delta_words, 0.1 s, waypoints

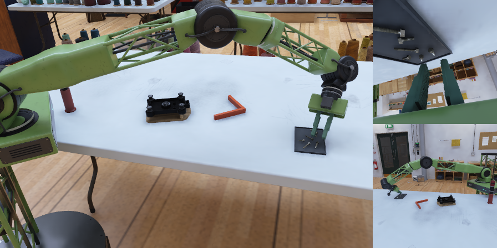R 384 620 883, -40 68 -61, 84 0 -54, 22. Base. Camera 653, -3 52 85, 100 7 0

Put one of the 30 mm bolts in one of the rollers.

R down 4 tipaway 0 close 8 B500500500
